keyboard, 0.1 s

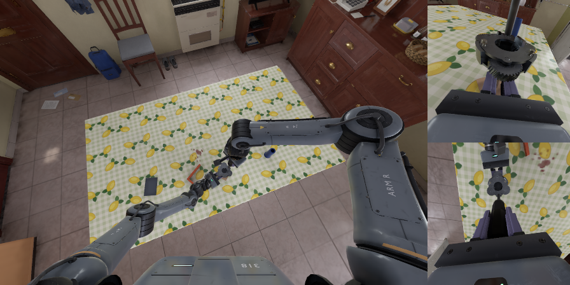R 91 699 173, 0 100 0, -63 0 78, 31. L 66 933 156, 79 28 55, 57 0 -82, 15. Base. Head 0 69. Camera 984, 0 93 36, 100 0 0

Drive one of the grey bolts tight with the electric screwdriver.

R> x31 L> x15
